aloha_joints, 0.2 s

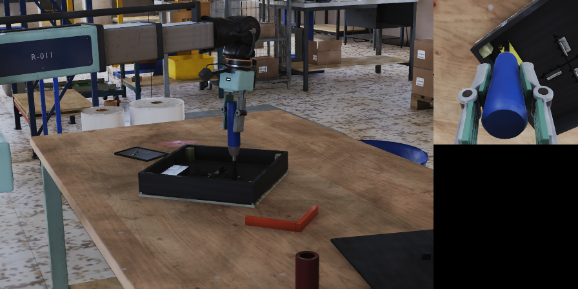R joints -15 91 126 126 -1 -98 0, 709 172 195, -13 -4 -99, -25 97 0, 31. Torso joints 685. Base. Camera 16 -1396 583, 37 90 -25, 92 -39 -2
[-0.258, 1.580, 0.126, 0.126, -0.010, -1.716, 0.005, 0.32, 0.685, 0.000, 0.000, 0.000]

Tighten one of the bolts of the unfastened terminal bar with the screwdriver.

[-0.256, 1.596, 0.126, 0.126, -0.009, -1.732, 0.004, 0.22, 0.685, 0.000, 0.000, 0.000]
